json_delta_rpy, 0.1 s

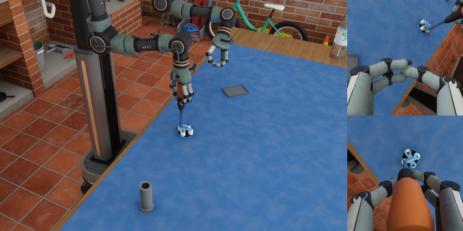R 416 -241 162, 3 -3 -100, 86 -50 4, 21, tips 0 -19 145, 12 20 146, -12 18 146. L 476 52 166, -5 -65 -76, -69 -52 50, 0, tips 0 5 129, 12 -5 130, -12 -4 130. Base. Camera 752 -1278 924, -26 75 -61, 94 34 1

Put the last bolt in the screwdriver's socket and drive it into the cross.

{"right": {"grip": 0.05}}
